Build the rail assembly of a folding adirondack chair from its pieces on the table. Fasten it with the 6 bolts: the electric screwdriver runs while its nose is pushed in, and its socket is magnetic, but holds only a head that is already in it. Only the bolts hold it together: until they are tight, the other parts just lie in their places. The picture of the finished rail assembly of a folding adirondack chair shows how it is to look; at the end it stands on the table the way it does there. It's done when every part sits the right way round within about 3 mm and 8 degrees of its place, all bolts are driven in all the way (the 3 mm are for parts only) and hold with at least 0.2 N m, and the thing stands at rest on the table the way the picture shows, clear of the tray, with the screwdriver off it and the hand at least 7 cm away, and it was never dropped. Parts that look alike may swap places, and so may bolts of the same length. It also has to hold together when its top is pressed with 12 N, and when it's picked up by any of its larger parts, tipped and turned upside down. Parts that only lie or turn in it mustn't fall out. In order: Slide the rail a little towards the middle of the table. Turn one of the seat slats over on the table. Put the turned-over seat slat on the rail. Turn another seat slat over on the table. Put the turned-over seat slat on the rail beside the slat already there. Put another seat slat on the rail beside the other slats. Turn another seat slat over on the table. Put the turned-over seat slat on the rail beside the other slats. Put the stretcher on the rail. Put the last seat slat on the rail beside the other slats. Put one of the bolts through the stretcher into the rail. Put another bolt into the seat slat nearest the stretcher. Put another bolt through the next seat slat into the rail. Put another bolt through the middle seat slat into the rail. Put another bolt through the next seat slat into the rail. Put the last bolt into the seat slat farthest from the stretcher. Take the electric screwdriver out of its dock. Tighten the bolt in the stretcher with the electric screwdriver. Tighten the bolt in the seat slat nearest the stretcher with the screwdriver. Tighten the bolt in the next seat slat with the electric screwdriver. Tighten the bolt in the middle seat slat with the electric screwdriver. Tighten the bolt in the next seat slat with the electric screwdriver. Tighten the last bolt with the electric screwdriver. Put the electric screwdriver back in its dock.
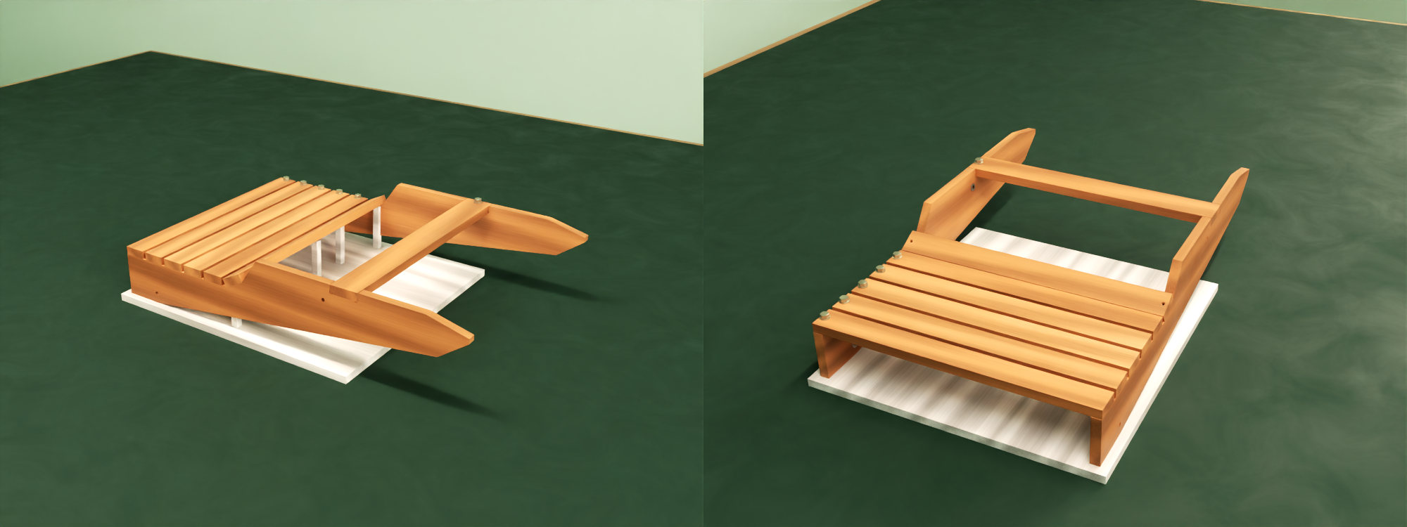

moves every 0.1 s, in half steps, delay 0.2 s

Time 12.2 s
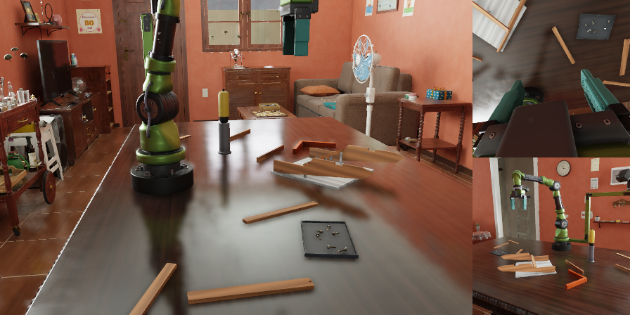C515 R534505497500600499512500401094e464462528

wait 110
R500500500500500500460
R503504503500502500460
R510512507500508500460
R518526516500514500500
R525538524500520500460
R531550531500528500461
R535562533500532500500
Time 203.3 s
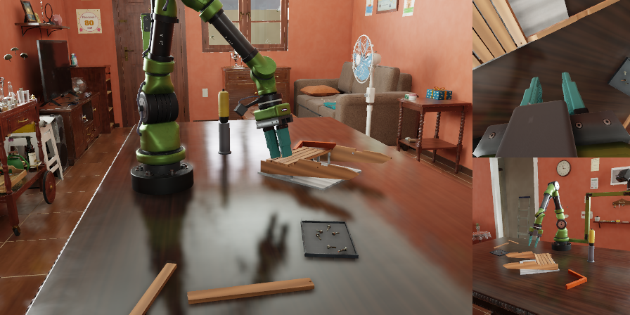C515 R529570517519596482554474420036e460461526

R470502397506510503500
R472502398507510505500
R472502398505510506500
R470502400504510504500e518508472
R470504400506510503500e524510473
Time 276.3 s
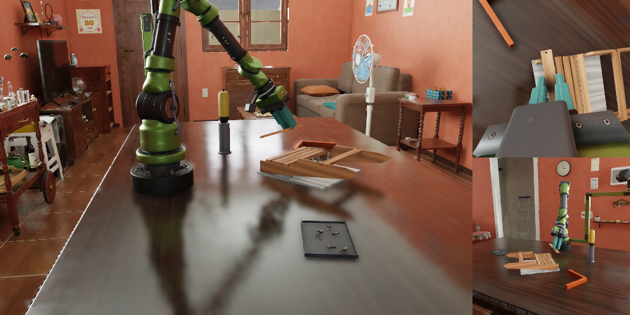C515 R544563583556582512569462438017e462462549

R497504497
Re508500485
hold
Re508500485
R500498500501500499500
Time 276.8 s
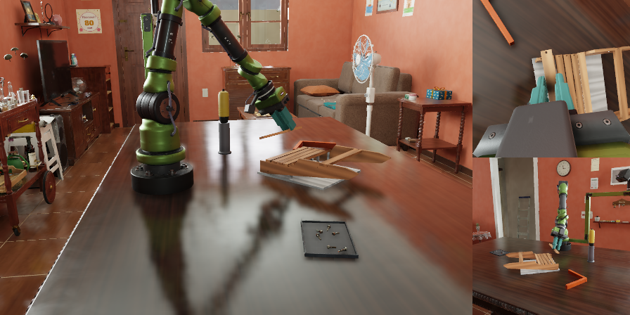C515 R543564582555583511569462438017e464462546

hold
hold
hold
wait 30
R500504500
R500510500
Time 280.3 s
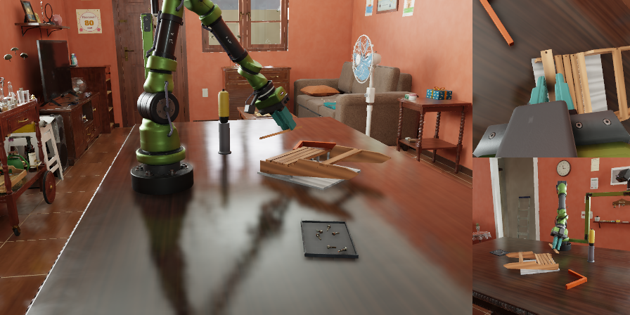C515 R543563582556582512569462438017e464462545

R500518500
R499524501
R499530501e519508518
R500532500
R499532499
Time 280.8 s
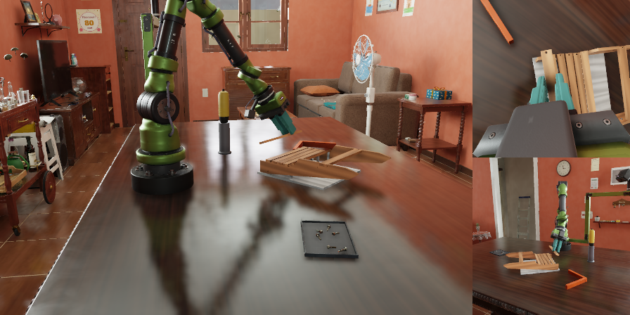C515 R543569583556582512569462438017e467463548

R499526499
R499518499
R500512500
hold
hold
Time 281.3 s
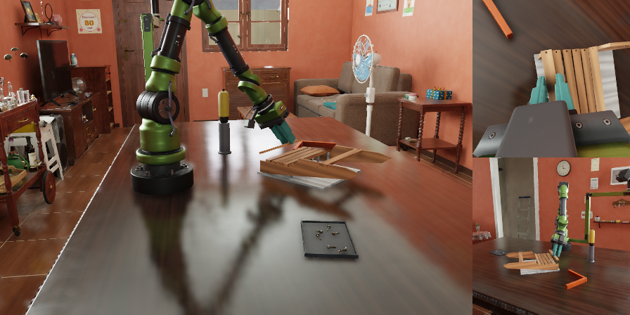C515 R543575582556582512569462438017e471465552

hold
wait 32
R500502500
R500504500
R501508499
R501514499500502497500
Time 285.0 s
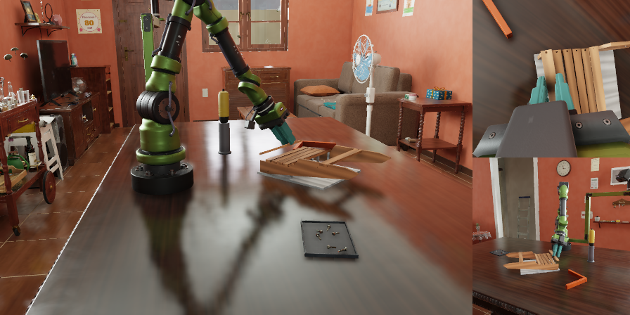C515 R543575582556582512569462438017e471465553

R500516500
R500514500
R500510500
R499506499
R499504499
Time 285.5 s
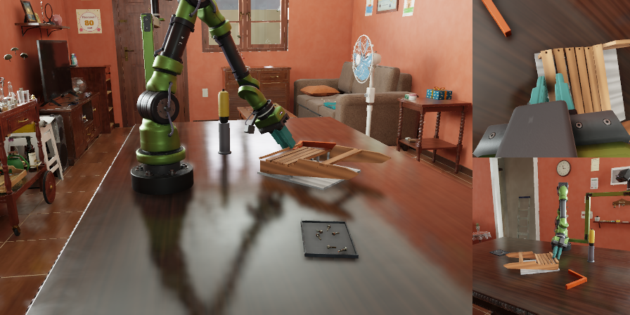C515 R543579582557582511568462437017e475467553

hold
hold
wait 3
R501502499500500500514
R501502499500500500506
hold
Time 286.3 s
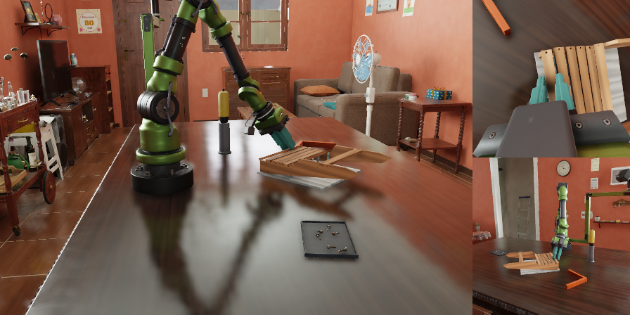C515 R543579582557582511568462437017e475467553

hold
hold
R500496500
R500492500
R500482500
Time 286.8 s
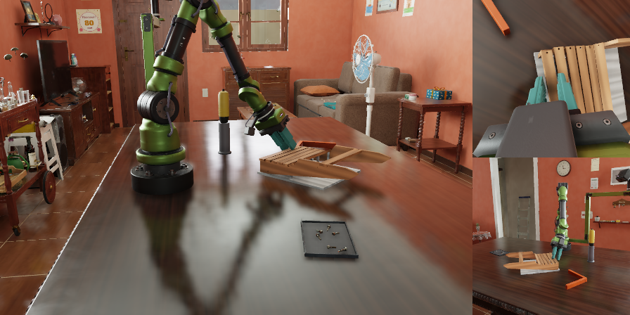C515 R543580582557582511568462437023e475467553

R500468500
R501462501e462488497
R501466501
R501478501
R501492499500500500500
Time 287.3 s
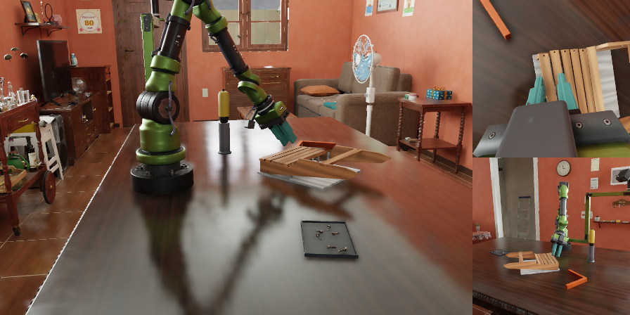C515 R543572582557581511568462437023e468464552

hold
hold
hold
hold
hold
hold
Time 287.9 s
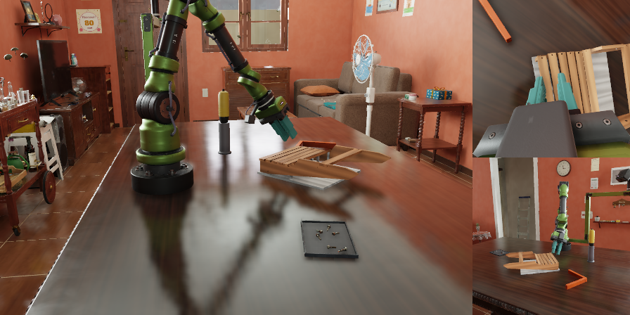C515 R543571582557581512568462437023e467464551

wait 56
R500492500
R501482499500500500513
R507472493499496499500
R513466482494492497500
R523468468489486494500
R533478456483480491500
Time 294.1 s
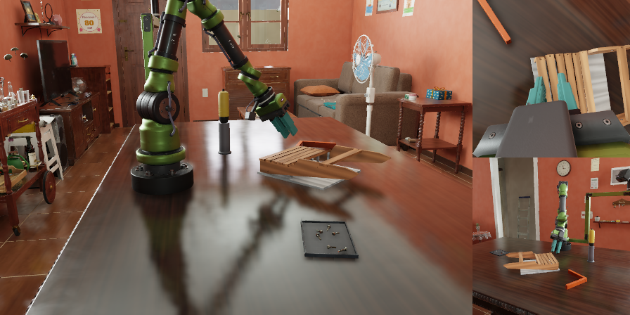C515 R545566581557581512569460439023e465463546

R539488448481474491500
R541494441479474489500
R536498442481476491500
R530498450482478492500e508502509
R527500453485482492500e505504526
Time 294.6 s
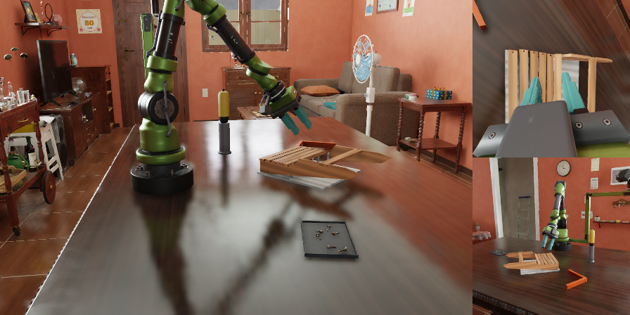C515 R554562568561578511575446462036e467462543

R526500449483480491500e506506536
R529498438479478489500
R531498428478476488500
R530502423476476489500
R526504425476476489500
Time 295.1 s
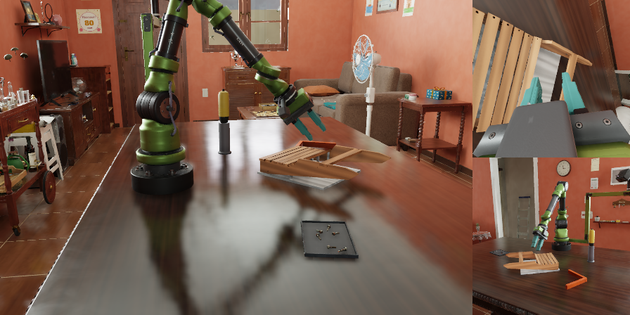C515 R562562553565575511576436488036e470464550

R523504425476476489500
R520502422475476488500e539518513
R519502420474476489500
R515502421474476489500
R509504421474478489500
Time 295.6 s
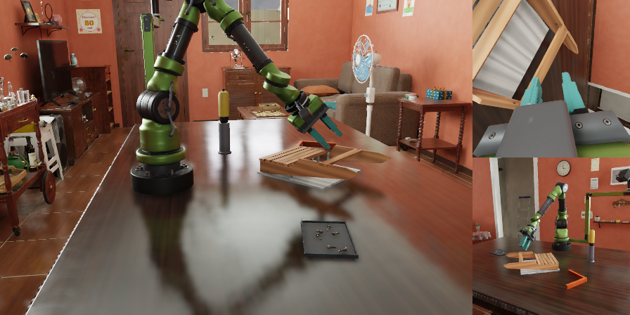C515 R568563532570570511568429520036e480469552

R506504418474478489500
R503506418474478489500
R501508418474478489500
R499508419474478489500e551530475
R495510418474478489500
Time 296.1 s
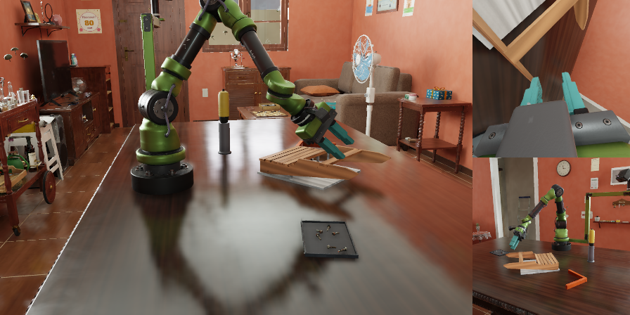C515 R570564510575565510552432551036e493475548

R491510416474480489500
R487510415472480490500
R481510414472480490500
R477508413472480490500
R477508413471480489500
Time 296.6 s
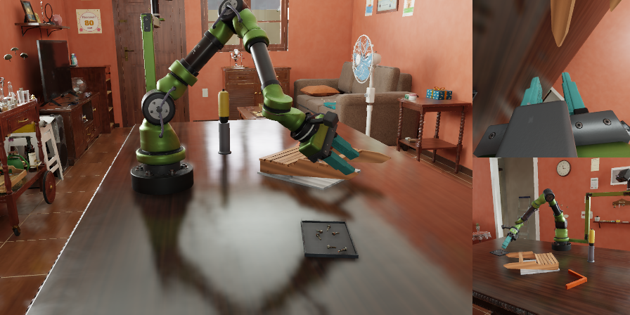C515 R568567487579561510533444576036e504483536

R475508414471482489500e524534437
R474508418471482489500
R471510418471482489500
R467512417472482490500
R461514416472482490500
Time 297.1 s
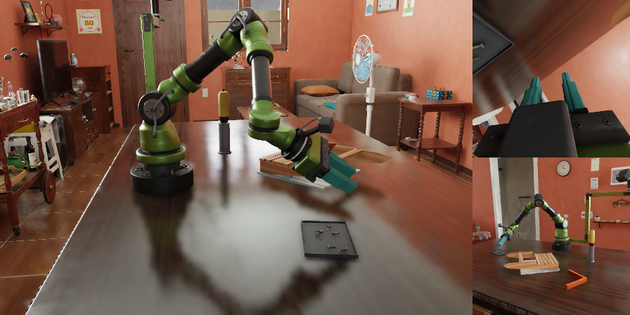C515 R561569464583555510512465593036e510492518

R455514419471484489500
R454518426471486489500
R456524437473486492500
R465530453480490494500
R477532469487494495500
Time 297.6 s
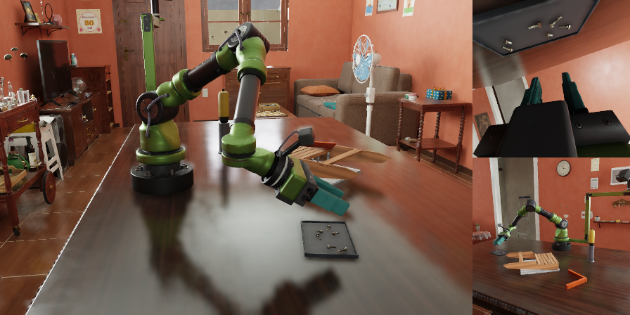C515 R549574442587549509494491599036e508501498

R489528483493496498500
R497520494
R501512499
R500506500
hold
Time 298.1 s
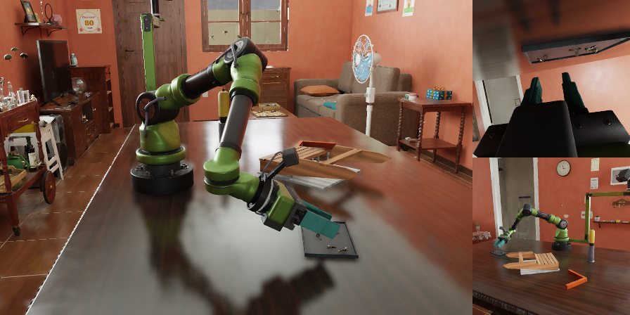C515 R545581437587548510489499599036e507507492

hold
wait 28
R500502500500500500477
R501506499500498500500
R501512499500496500500
R501518499500492500500
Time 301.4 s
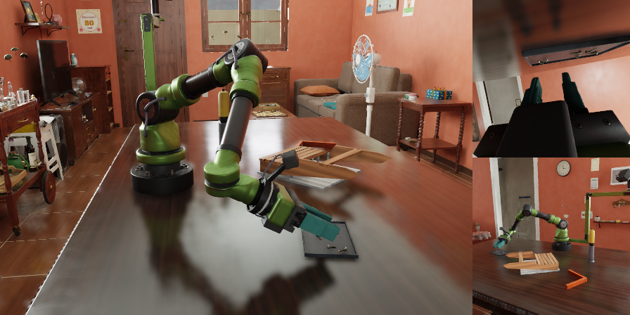C515 R545581436587548510489499599036e507508491

R502520496499492499500e502526487
R500520497
R500518497
R499514499
R500510500
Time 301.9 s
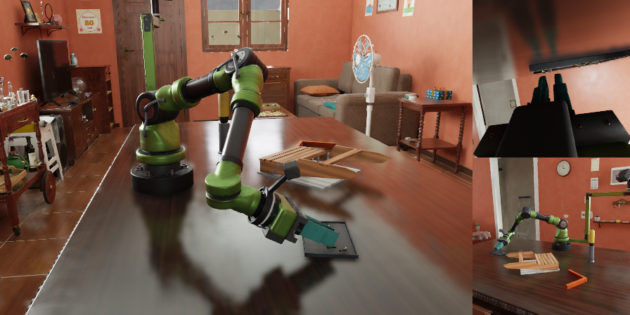C515 R545586436587547514485500599013e507513489

R501506501
hold
R500504500
R500504500501498501487
hold
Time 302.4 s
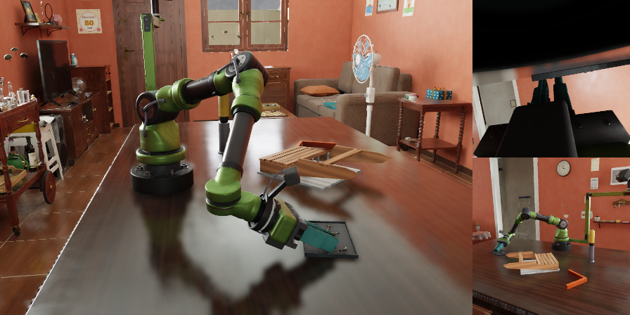C515 R545588436587547514485500599013e507514488

hold
hold
hold
hold
hold
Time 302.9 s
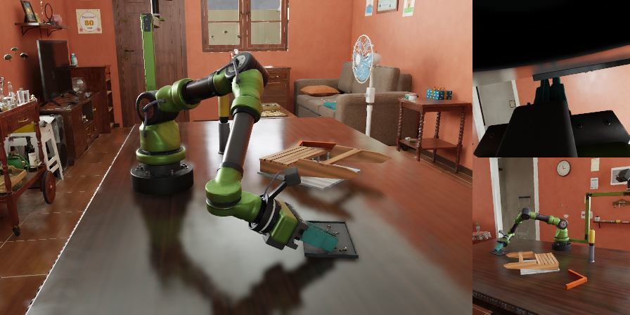C515 R546588435587547514484500599006e507514488

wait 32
R500496503
R500486506
R504472510497500503500
R508462520494498505500
R515462540493498510500
R523464560491496514500
R529468576487494518500
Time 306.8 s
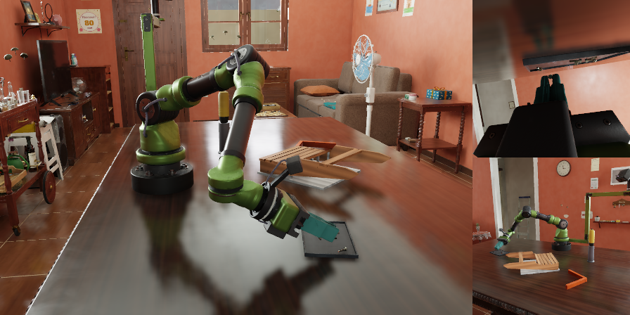C515 R547582439585550514483502599006e509507496

R532472585485492522500
R534474591485490522500
R536474592485490522500e513480624
R534476593485490522500
R536478595486490523500
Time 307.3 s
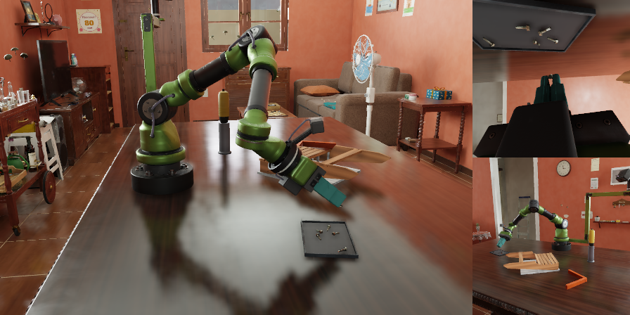C515 R555573461574567511476511596006e515498526

R536482592486488523500
R533484592486488523500e486506603
R532484590488488522500
R533484592489488524500
R536484592489488524500
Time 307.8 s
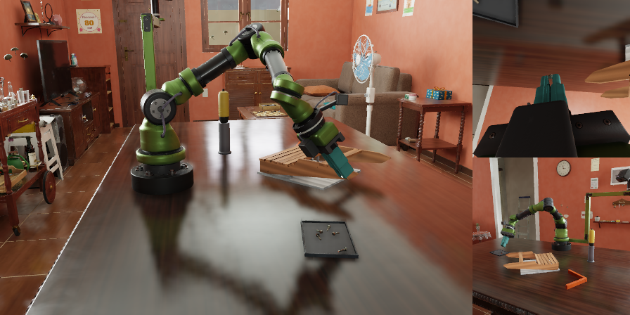C515 R564568486556582507463517591006e512498556

R536486592489488524500e479518566
R536488592489486524500
R536488592489486524500
R536490592492486524500
R533490592492486524500
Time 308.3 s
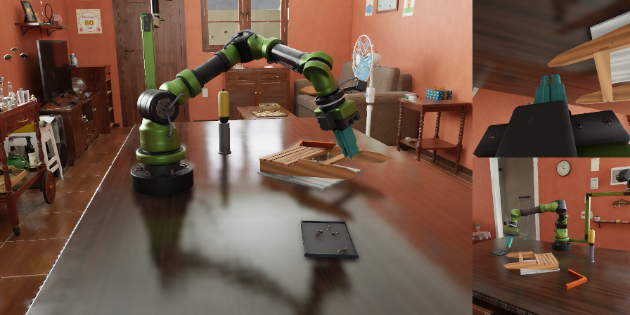C515 R573564511536593503448517584006e506501572

R533492592493486522500e501516513
R533494592493486522500
R530494592495486524500
R530494592495486524500
R529502582496488522500
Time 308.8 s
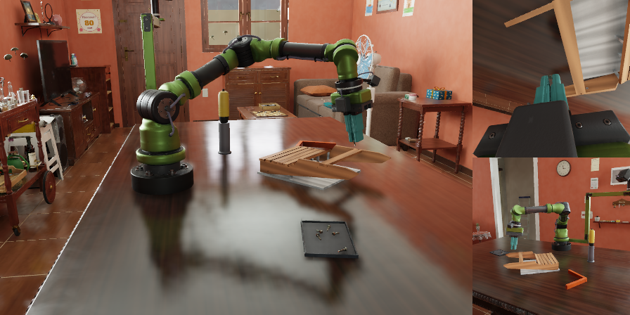C515 R583561536514599498435510575006e507505574

R527510570498490518500
R519516550498494513500
R511520530498496507500
R505518514
R501514504
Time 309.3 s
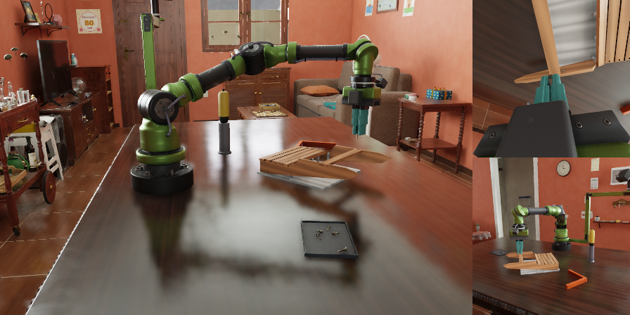C515 R589563554497600495427501569006e514511567

hold
R500502500
hold
hold
hold
hold
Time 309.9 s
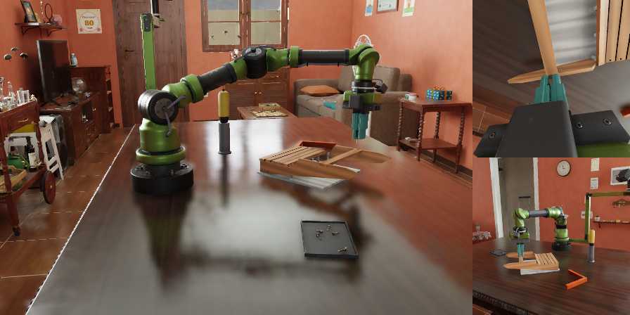C515 R589566555496600495427501568006e514512568

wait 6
R503504503
R508508509501500501500
R509514510
R508520509
R505522506
R503516503
R501510501
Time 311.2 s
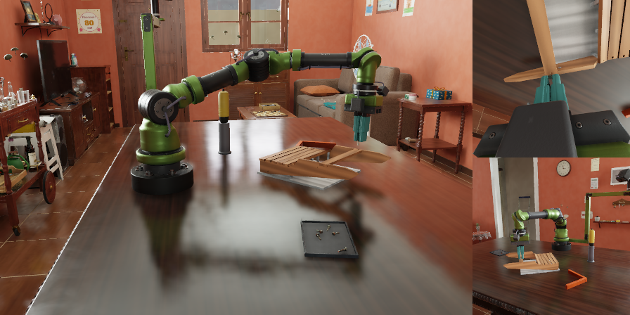C515 R591569557496600496427500568006e516515566

R500508500
R499506499499500501500
R499502496497500503500
R500502497494500508500
R501502501488500514500
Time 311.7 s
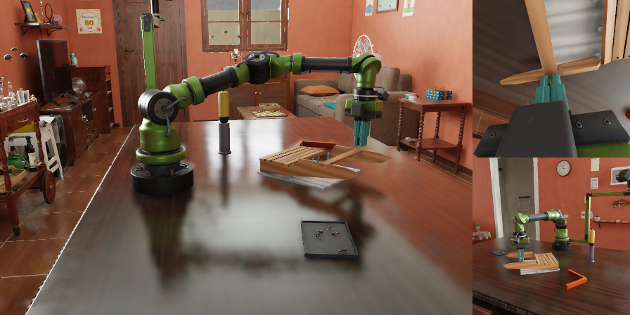C515 R591572557495600495427500568006e517516566

R503502503485500514500
R500504503488500511500
R497504500493500507500e528550430
R497500497e516536450
hold
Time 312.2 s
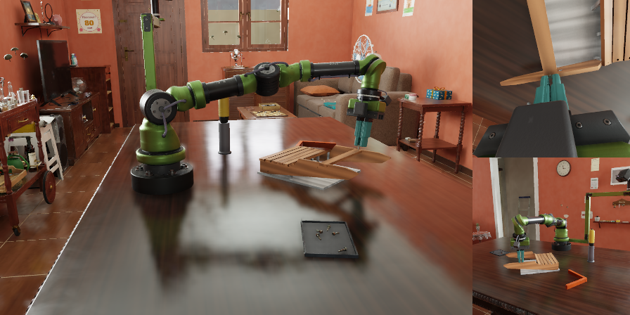C515 R592573557485598485427500568006e524527551

hold
hold
hold
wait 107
R500502503500496500500e490480534
R501500501499492499500e480462561
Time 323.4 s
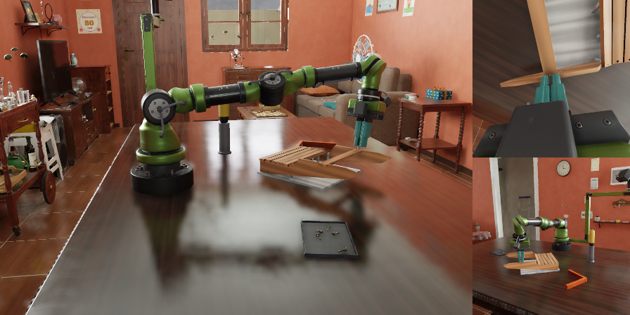C515 R591572557485598484427500568006e525528548

R500498500500490497500
R500498500500488497500
R499500501499484499500
R499500501499484499500
R500498500500484497500
